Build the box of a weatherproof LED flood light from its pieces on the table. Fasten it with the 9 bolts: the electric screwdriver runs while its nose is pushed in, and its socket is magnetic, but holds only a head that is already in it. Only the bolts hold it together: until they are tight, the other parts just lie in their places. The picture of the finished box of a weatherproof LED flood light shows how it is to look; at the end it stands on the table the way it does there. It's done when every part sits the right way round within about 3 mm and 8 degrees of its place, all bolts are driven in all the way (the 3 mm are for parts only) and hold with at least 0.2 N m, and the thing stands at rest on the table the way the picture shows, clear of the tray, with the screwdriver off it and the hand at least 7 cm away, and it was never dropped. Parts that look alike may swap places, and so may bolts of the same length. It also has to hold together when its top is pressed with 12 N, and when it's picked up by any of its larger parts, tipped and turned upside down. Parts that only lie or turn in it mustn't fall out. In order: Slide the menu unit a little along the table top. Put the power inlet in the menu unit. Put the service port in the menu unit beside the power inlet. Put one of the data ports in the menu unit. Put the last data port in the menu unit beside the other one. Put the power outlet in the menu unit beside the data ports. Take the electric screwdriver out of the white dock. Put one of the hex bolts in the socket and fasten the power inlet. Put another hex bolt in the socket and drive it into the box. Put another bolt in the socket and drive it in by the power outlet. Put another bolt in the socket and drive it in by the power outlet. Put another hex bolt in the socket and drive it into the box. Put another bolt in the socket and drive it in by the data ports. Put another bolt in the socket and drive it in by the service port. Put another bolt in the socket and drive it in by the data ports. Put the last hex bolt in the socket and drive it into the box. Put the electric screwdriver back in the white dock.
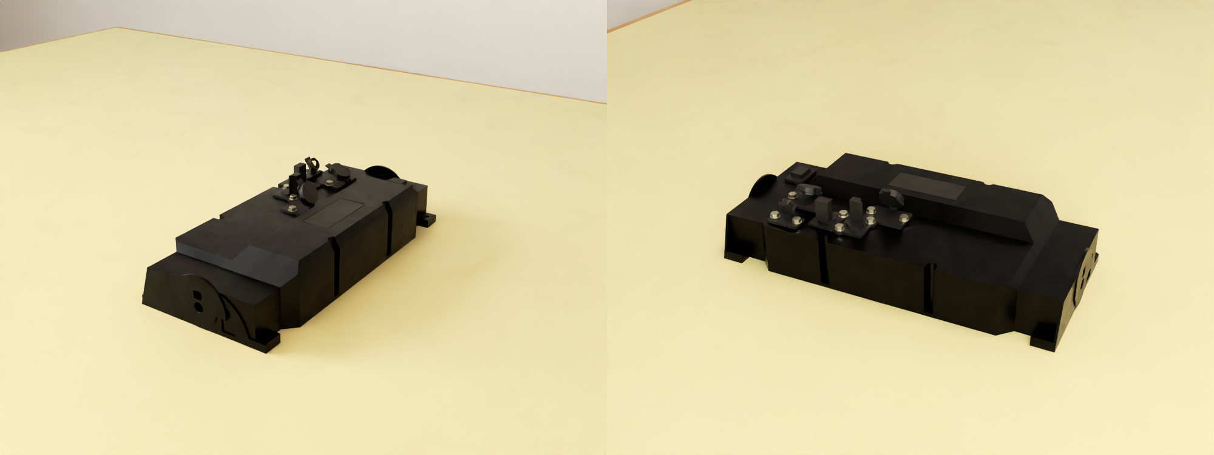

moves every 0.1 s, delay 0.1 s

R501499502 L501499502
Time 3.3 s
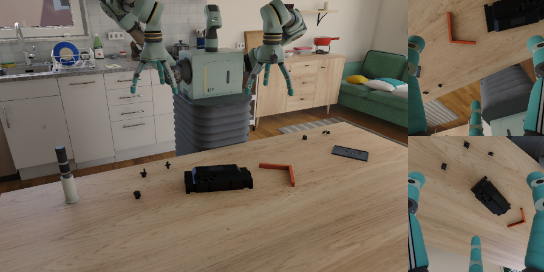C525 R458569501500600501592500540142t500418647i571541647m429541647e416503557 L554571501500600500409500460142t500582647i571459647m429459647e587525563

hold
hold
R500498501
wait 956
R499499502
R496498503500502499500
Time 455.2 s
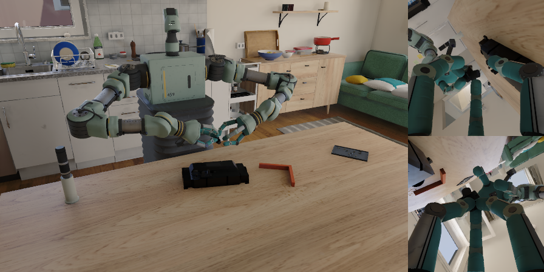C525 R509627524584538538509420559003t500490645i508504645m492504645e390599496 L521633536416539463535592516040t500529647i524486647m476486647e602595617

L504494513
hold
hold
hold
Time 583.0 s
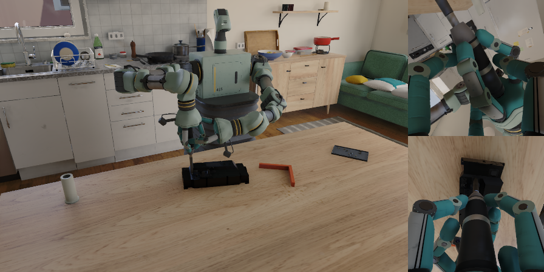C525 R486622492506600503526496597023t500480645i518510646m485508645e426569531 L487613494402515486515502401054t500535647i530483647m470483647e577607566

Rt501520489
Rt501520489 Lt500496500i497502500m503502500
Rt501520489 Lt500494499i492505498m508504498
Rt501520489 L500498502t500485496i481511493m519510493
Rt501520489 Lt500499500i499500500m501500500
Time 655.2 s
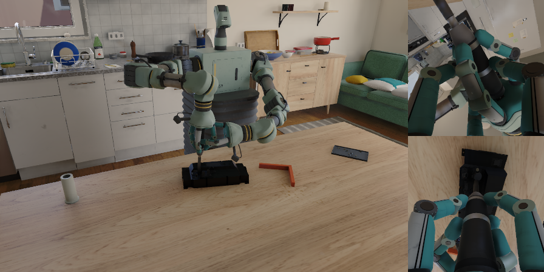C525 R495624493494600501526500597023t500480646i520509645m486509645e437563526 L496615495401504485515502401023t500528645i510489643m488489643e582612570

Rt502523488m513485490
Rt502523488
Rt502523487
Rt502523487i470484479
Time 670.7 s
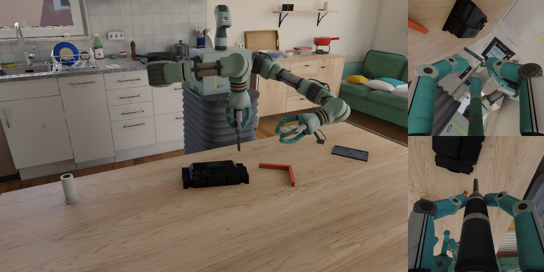C525 R535612516510599511504488599023t500479646i519510646m485508644e459561519 L576621513410540485497461408026t500523645i517490645m483490645e635601592

R548499542504492476500t501522488i472480479 L558509520486509482500t500499502
R547499540504492477500t501522488 L557509520487510482500t500499500i498501500m502501500
R545499538503493477500t501522488 L556510520487510482500t500495498i492504497m507504497
R541500533502493479500t501522488 L555510520488511482500t500494497i490505496m509505496
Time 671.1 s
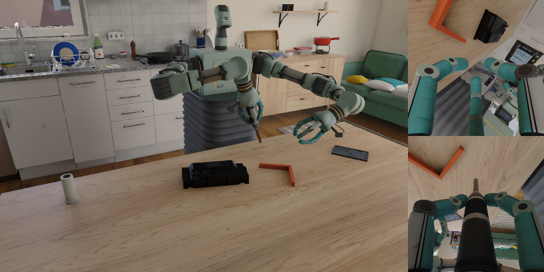C525 R552612530535592518490484598023t500479646i519510646m486508644e462572518 L597626520418556486478448417026t500522646i518490646m483490646e642594598

R532500525501495483500t501522488 L555510519488512482500t500492497i489506495m511506495
R522500517501497488500t501522488m519487487 L554510518488513482500m508505496
R510499510t501522488 L554511519489513482500t500495499i495503498m506503498
Rt501522488 L554512519490514482500t500500501i500500501m500500501
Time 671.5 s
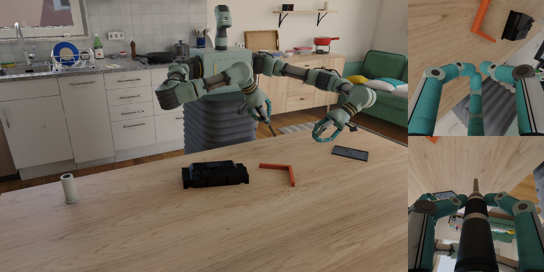C525 R563612538550584522482485597023t500479646i519510646m485508644e466581518 L616630526430570488456444430005t500514643i507496641m493496641e647588603

R500498502t501522488 L556511518491514482500t500498500i497502500m503501500
Rt501522488 L556511518491515482500t500497499i496502499m504502499
Rt501522488 L556510519491515483500t500496499i495503498m505503498
Rt501522488 L556510520492516483500t500499500i498500500m501500500
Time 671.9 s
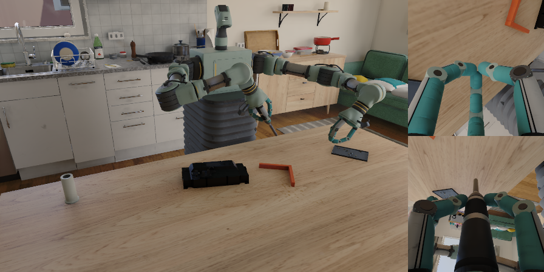C525 R564612539551583522482485597023t500479646i519510646m485508644e466582518 L636635532444582490434448445001t500511643i507497642m494497642e650583606

Rt501522488 L556510520493516483500t500498499i495502498m505502498
Rt501522488 L555510519494517483500t500497499
Rt501522488 L553510517495516483500i494502497
Rt501522488 L548509515496515485500m506502497
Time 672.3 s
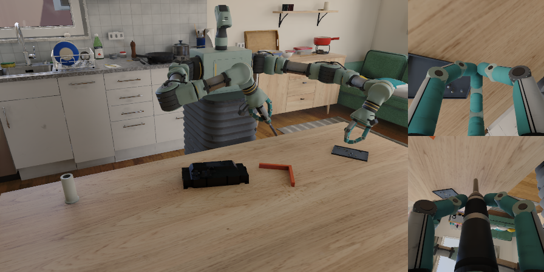C525 R564612539551583522482485597023t500479646i519510646m485508644e467582518 L657640538459591492416459464000t500510643i506497643m494498643e651580608

Rt501522488 L538507512497512488500t500497499i494502497
Rt501522488 L525504509498508491500
Rt501522488 L512501505
Rt501522488i472480478 L504500503500502497500t500497499m506503497
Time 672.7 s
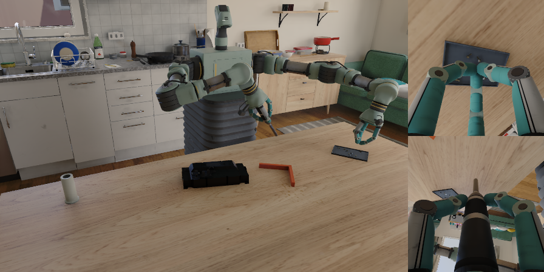C525 R564612539551583522482485597023t500479646i519510646m485508644e467582518 L670643542470595493408469477000t500510643i506497643m494498643e650579606

Rt501522488 Li494503497
Rt501522488
Rt501522488 Li493503497m507503497
Rt501522488 Lt500496499
Rt501522488
Rt501522488
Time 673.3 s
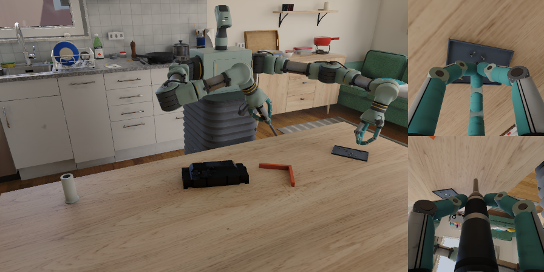C525 R564612539551583522482485597023t500479646i519510646m485508644e467582518 L671643542472596494407471478000t500509644i506498643m494498644e650579605

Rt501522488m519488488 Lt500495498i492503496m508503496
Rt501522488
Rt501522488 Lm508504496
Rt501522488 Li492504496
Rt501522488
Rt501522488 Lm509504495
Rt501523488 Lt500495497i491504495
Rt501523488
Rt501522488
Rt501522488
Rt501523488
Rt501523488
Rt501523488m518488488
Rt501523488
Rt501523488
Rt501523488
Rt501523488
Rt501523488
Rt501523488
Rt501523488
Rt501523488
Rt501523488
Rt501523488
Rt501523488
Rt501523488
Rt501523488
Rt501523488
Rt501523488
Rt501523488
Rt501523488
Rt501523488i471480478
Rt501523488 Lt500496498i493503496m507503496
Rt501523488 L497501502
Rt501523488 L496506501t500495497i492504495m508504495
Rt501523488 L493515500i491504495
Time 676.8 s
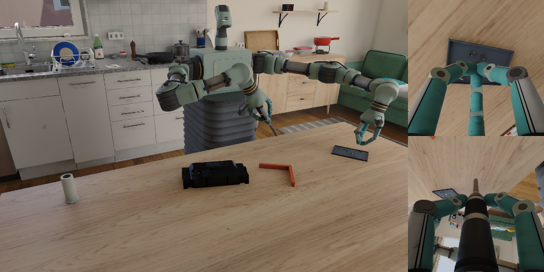C525 R564612539551583522482485597023t500479646i519510646m485508644e467582518 L671643542472596493407471478000t500509644i506498644m494498644e650579606

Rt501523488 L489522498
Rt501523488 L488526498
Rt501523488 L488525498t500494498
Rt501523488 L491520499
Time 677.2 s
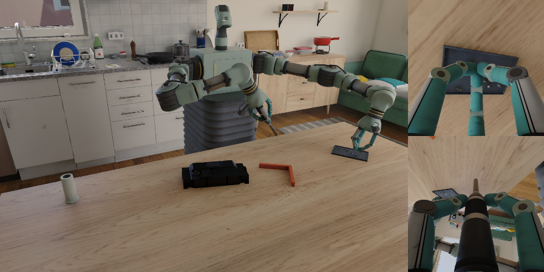C525 R564612539551583522482485597023t500479646i519510646m485508644e467582518 L668651541472596494407471478000t500509644i506498644m494498644e649583605

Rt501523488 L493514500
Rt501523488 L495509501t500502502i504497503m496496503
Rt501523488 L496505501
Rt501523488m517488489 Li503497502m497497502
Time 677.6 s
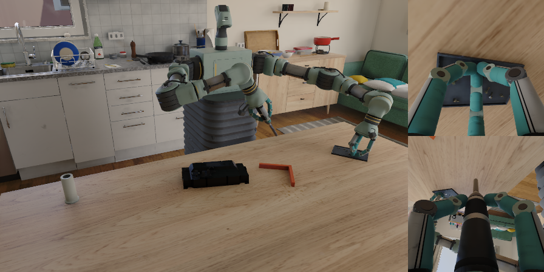C525 R564612539551583522482485597023t500479646i519510646m485508644e467582518 L667657540472596494407471478001t500510646i507497645m493497645e649587605

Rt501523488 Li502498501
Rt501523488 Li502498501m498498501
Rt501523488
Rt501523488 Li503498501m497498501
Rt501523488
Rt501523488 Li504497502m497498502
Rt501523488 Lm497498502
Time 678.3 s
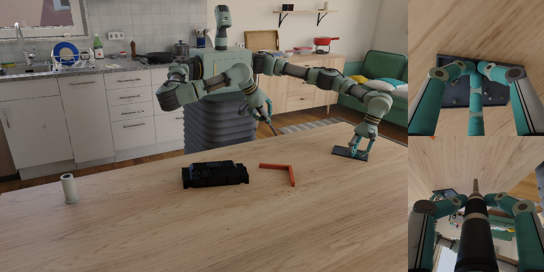C525 R564612539551583522482485597023t500479646i518510646m485508644e467582518 L666657540472596493407471478004t500511647i509495646m492495646e649587605

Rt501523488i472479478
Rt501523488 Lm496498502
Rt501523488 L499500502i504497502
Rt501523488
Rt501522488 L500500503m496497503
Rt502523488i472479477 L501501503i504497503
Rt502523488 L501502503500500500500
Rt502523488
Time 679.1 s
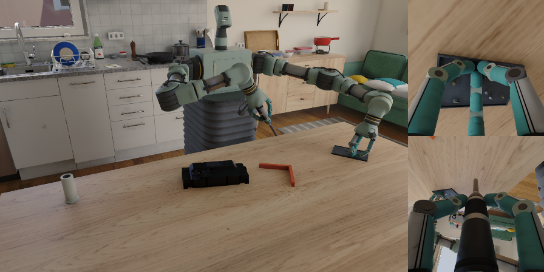C525 R564612539551583522482485597023t500479646i519510646m485508644e467582518 L667657540472596493407471478006t500511647i510495646m491496647e648587605

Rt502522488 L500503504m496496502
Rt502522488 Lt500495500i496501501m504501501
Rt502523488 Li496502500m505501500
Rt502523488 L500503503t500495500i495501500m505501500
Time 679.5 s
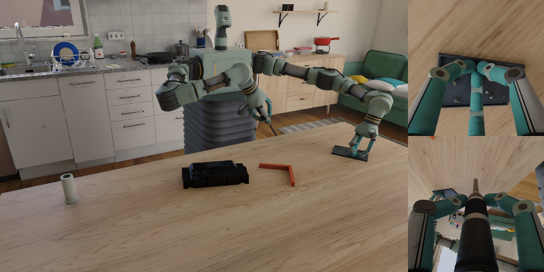C525 R564612539551583522482485597023t500479646i519510646m485508644e467582518 L667657540471596493407471478002t500509647i509497647m491497647e648587605

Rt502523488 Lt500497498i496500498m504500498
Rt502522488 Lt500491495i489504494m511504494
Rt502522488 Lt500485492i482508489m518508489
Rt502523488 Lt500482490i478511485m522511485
